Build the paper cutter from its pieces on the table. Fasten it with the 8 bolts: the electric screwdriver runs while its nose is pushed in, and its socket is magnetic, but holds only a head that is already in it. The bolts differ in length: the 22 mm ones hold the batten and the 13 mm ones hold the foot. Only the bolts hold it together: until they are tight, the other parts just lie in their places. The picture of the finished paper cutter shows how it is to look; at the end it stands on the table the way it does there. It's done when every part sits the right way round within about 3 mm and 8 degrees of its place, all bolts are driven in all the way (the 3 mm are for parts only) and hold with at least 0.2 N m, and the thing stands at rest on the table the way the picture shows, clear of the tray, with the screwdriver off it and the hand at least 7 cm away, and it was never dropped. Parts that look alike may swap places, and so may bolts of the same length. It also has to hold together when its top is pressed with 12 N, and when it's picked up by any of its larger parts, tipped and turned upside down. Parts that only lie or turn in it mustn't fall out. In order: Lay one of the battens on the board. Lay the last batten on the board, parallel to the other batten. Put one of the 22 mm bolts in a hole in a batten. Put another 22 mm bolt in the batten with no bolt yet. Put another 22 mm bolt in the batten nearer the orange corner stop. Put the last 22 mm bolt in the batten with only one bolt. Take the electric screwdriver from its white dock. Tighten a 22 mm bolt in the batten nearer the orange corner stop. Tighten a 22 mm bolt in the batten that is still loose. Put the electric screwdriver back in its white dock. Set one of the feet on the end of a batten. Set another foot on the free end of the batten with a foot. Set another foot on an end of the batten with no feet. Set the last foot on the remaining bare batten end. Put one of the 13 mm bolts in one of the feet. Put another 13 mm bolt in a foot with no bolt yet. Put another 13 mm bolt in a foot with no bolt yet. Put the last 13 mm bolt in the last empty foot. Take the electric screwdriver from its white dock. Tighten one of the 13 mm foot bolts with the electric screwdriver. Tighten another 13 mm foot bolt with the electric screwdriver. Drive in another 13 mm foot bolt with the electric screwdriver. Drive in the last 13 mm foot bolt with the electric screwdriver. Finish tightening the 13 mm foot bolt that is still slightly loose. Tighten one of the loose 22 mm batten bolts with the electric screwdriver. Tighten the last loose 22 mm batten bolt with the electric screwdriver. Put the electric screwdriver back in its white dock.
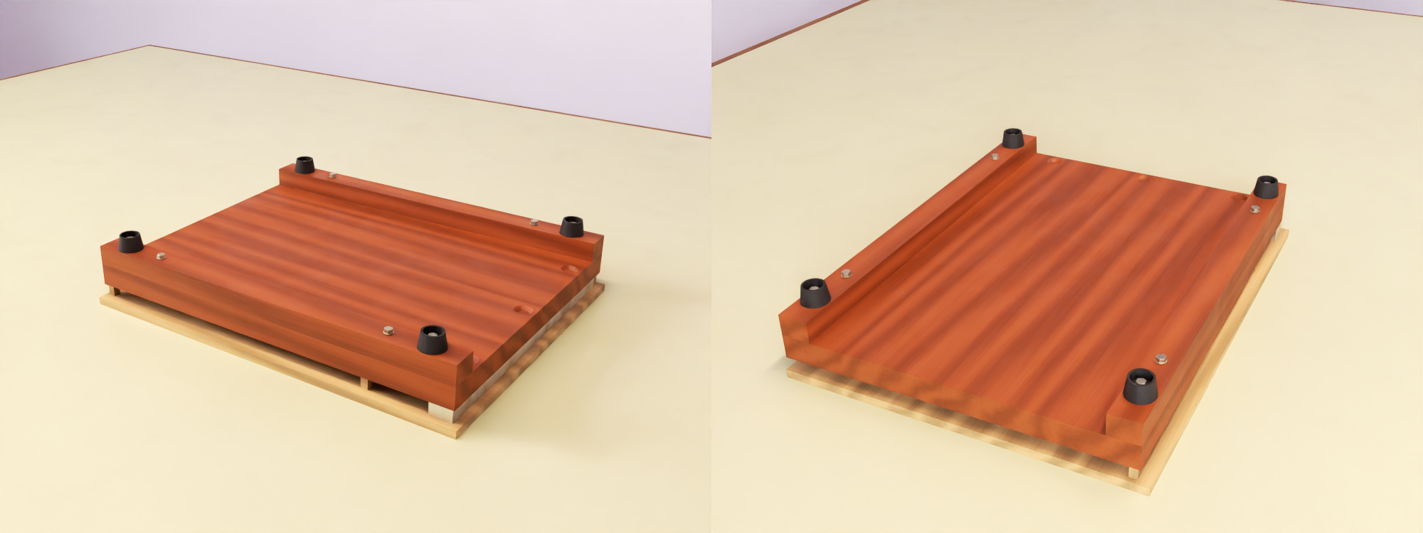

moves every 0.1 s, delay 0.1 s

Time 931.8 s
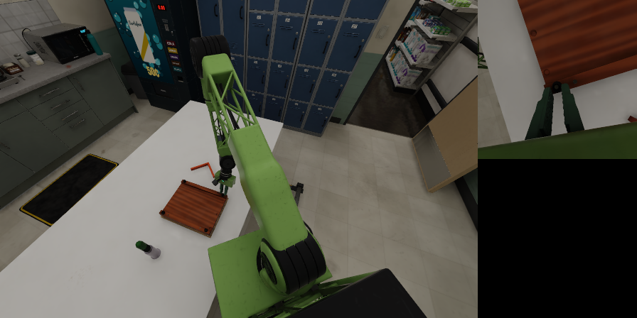C550 R477729373486593467410502544014e476557419 E481550

hold
hold
hold
hold
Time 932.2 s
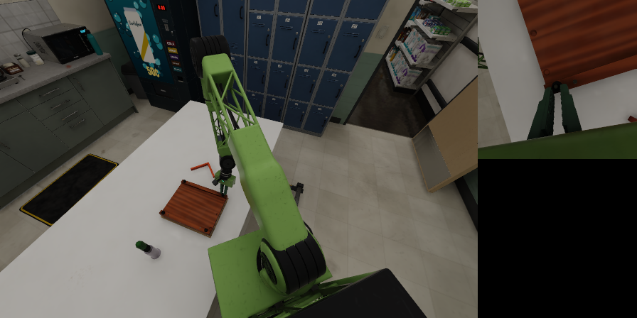C550 R477729373486593467410502544013e476557419 E481550

hold
hold
hold
hold
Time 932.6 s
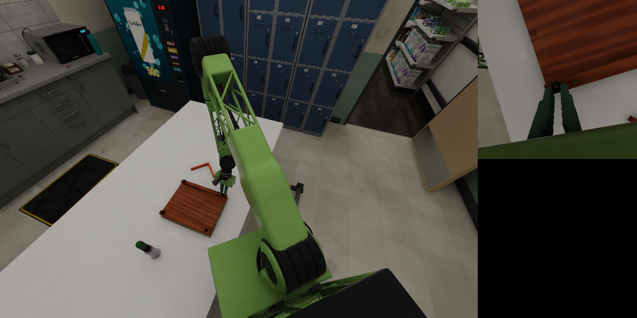C550 R477729373486593467410502544013e476557419 E481550

hold
hold
hold
hold
